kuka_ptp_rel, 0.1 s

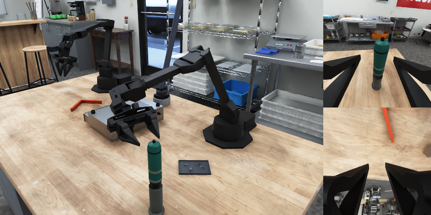R joints 17 -17 117 -1 55 2, 395 -373 196, 41 10 -91, -26 96 -1, 31. L joints 19 29 77 -70 93 -73, 555 501 220, 18 93 -32, 98 -19 0, 62. Camera 943 953 587, -64 -65 -41, -71 71 -2

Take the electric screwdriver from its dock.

R: GRIP(30.9)
L: PTP_REL {A1 -0.07, A2 0.12, A3 -0.08, A4 -0.07, A5 -0.03, A6 0.20}
L: GRIP(54.0)
